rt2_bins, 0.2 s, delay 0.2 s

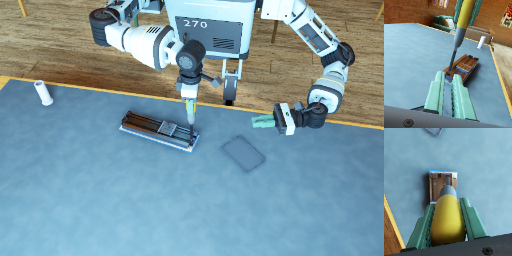R 487 4 222, 0 0 -100, 100 7 0, 34. L 456 228 152, 25 -96 -9, -97 -25 1, 12. Base. Camera 1236 161 1013, -63 -13 -76, -19 98 -1

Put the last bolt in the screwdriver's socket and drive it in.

0 128 128 128 128 128 128 254 128 128 128 128 128 128 228 128 128 128
